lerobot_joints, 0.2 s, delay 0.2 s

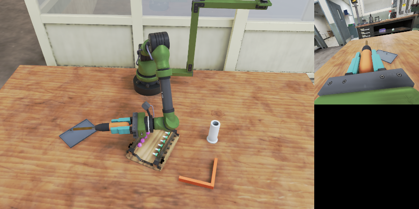R joints -15 48 1 101 -118 115 -68, 434 -99 138, 10 -99 -5, -100 -10 0, 32. Camera 1109 109 884, -74 -4 -68, -6 100 0
{"j1.pos": -15.1, "j2.pos": 48.1, "j3.pos": 1.1, "j4.pos": 101.4, "j5.pos": -118.0, "j6.pos": 114.6, "j7.pos": -67.8, "grip.pos": 34}

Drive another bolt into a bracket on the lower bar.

{"j1.pos": -13.6, "j2.pos": 45.9, "j3.pos": 1.9, "j4.pos": 101.9, "j5.pos": -116.2, "j6.pos": 113.9, "j7.pos": -68.3, "grip.pos": 16}
